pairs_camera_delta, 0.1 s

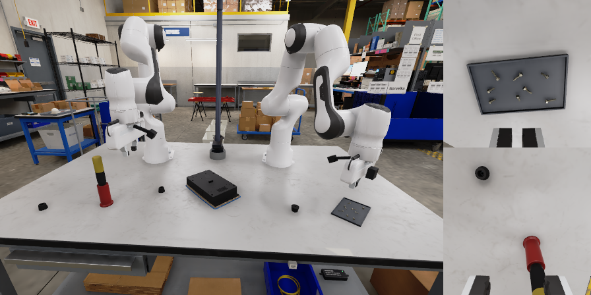R -342 10 760, 0 94 34, -11 34 -94, 44. L 483 133 742, -4 94 34, 79 -18 59, 8. Camera 487, 1 -94 -34

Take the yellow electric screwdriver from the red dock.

R: position x=-50 y=-10 z=-15 rotation rx=+0.0 ry=+6.6 rz=+2.4 | L: position x=+9 y=+6 z=-1 rotation rx=-0.2 ry=+2.0 rz=-1.2 grip=+1
